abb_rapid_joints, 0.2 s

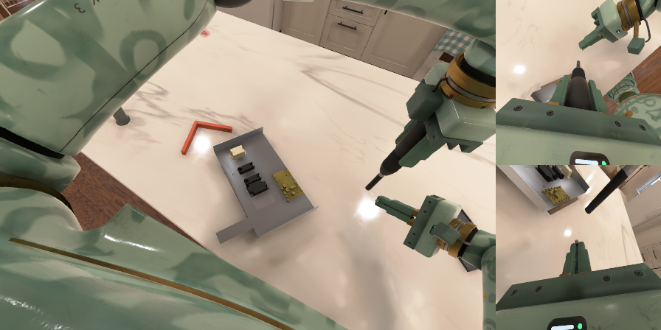R joints 7 19 -3 106 97 -82 89, 455 -145 109, 37 81 -46, 69 10 72, 2. L joints 112 -6 -101 74 139 -100 36, 446 -95 294, 0 1 -100, -96 -29 0, 34. Torso joints 338. Base. Head 28 58. Camera 127 32 599, 47 25 -85, 47 -88 0
T_ROB_R: MoveAbsJ [7.2,19.4,-3.2,105.7,96.6,-82.1,88.9], vmax, fine, tool0;
T_ROB_R: g_MoveTo 1.8;
T_ROB_L: MoveAbsJ [111.7,-6.5,-100.6,74.5,138.6,-100.0,35.7], vmax, fine, tool0;
T_ROB_L: g_MoveTo 34.1;
Set_torso [337.7];
Set_base [0.0,0.0,0.0];
Set_head [28.1,57.9];

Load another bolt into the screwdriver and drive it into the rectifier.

T_ROB_R: MoveAbsJ [4.4,16.8,-2.9,105.5,99.0,-77.8,104.5], vmax, fine, tool0;
T_ROB_R: g_MoveTo 0.0;
T_ROB_L: MoveAbsJ [111.8,-6.5,-100.5,74.4,138.7,-100.2,35.6], vmax, fine, tool0;
T_ROB_L: g_MoveTo 24.6;
Set_head [28.0,57.9];
